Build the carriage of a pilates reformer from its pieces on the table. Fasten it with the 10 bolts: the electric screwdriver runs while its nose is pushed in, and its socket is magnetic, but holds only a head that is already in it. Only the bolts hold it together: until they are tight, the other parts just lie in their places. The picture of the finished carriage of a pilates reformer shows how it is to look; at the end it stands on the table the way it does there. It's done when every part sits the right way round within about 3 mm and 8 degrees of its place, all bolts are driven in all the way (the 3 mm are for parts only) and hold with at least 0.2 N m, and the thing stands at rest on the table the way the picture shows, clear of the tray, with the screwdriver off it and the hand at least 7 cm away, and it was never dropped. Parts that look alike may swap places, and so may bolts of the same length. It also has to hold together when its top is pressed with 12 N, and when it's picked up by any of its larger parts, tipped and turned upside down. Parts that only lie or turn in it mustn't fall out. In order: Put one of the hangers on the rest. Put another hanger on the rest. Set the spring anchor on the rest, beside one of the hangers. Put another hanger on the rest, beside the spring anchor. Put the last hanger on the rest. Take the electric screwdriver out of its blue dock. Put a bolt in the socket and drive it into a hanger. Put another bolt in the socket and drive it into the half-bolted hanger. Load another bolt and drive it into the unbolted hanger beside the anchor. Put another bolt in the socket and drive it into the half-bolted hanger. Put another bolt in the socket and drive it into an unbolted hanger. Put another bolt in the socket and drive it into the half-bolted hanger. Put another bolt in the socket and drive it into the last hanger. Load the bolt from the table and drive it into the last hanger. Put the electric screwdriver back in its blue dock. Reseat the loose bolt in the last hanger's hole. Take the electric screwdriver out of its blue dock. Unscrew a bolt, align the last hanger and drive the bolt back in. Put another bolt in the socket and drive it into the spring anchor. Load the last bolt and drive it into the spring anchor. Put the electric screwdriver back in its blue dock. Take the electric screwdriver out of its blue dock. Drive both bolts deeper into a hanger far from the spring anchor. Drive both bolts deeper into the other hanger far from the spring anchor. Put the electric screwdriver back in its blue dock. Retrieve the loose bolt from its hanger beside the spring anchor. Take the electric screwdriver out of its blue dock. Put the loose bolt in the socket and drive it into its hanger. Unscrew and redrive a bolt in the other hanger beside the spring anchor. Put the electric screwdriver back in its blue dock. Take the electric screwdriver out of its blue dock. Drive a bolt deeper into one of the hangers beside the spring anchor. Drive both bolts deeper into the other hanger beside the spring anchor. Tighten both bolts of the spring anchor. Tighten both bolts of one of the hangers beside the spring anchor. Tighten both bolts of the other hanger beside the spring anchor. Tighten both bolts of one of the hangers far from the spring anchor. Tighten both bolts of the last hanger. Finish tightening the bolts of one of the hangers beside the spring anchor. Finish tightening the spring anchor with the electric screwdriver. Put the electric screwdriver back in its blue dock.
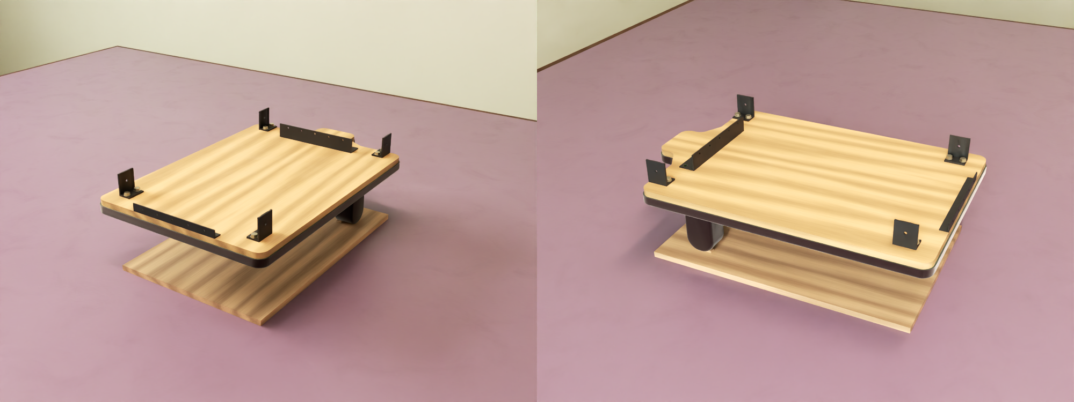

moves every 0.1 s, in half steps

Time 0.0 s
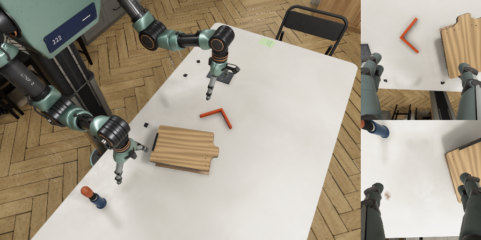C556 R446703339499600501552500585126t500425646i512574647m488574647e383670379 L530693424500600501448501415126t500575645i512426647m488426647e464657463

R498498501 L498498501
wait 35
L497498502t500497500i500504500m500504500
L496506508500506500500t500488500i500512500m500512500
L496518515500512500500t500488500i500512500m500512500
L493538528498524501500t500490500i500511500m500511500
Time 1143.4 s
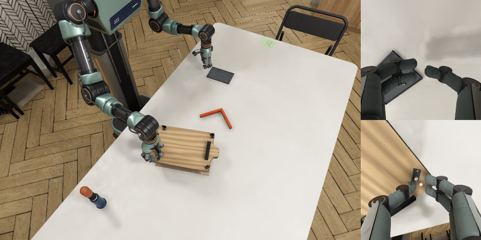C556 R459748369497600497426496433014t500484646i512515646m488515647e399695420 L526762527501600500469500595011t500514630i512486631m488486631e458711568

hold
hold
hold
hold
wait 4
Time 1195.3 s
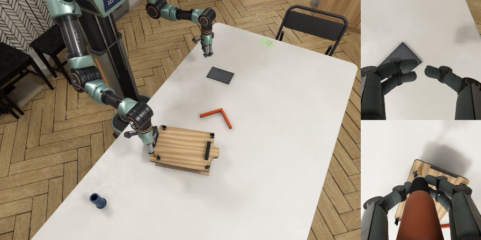C556 R459724369500600503474497597019t500478645i512515646m488513646e397671418 L526739527501600500469500595011t500514630i512486631m488486631e458688568

hold
hold
hold
hold
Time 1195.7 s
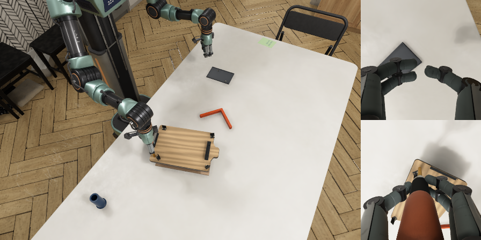C556 R459724369500600503472497596019t500478645i512515646m488513646e398671418 L526739527501600500469500595011t500514630i512486631m488486631e458688568

hold
R500496503
R500496503499504498500
R498494501499510498500
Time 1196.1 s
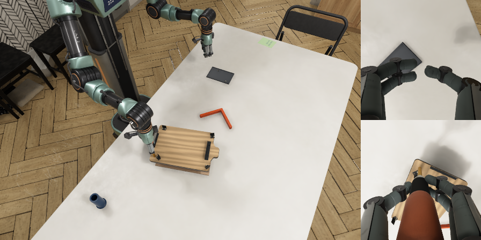C556 R459724369500600503474497597019t500478645i512515646m488513646e397671418 L526739527501600500469500595011t500514630i512486631m488486631e458688568

R498494501500510500500
R500494503500500500500
hold
R500492503499504498500
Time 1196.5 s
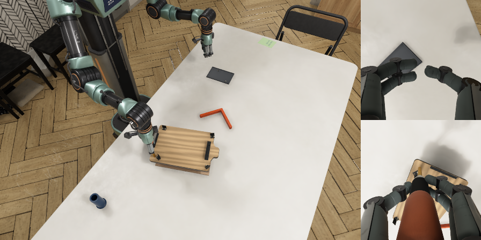C556 R459724369500600503476497597019t500478645i512514646m488513646e397671418 L526739527501600500469500595011t500514630i512486631m488486631e458688568

R500492503499510498500
R500490503500502500500
R500490503500494500500
R500492503500498500500
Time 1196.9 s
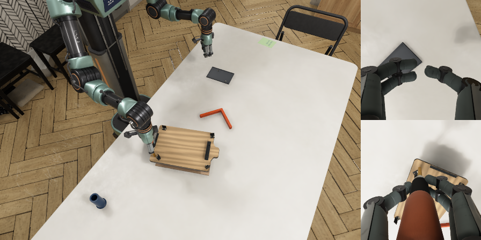C556 R459723369500600503477497597019t500478645i512514646m488513646e397671418 L526739527501600500469500595011t500514630i512486631m488486631e458688568

R497494502498504501500
R497494502498502501500
R500494503500498500500
R500496503
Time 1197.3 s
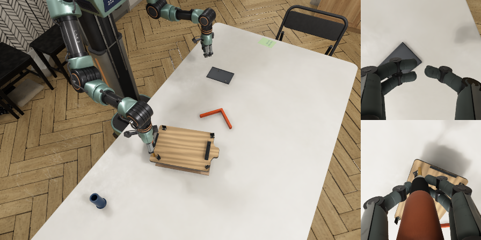C556 R459722369500600503478497597019t500478645i512514646m488513646e397671418 L526739527501600500469500595011t500514630i512486631m488486631e458688568

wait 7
R498494501
R498492501
R498490504
R498492504
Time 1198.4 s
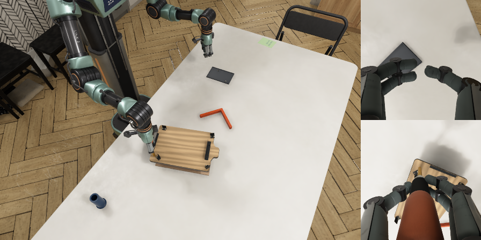C556 R459722369500600503477497597019t500478645i512515646m488513646e397671418 L526739527501600500469500595011t500514630i512486631m488486631e458688568

hold
hold
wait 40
R500496503499522498500
R500496503499562498500
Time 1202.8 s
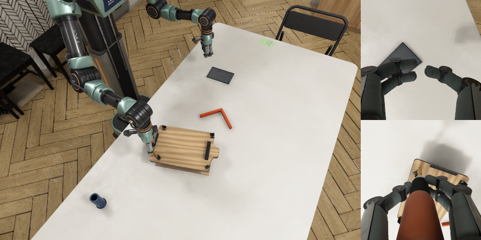C556 R459722369500600503487497599019t500478645i512515646m488513646e397671418 L526739527501600500469500595011t500514630i512486631m488486631e458688568

R498496501500592500500
R498496501500606500500
R500496503500606500500
R500496503500606500500
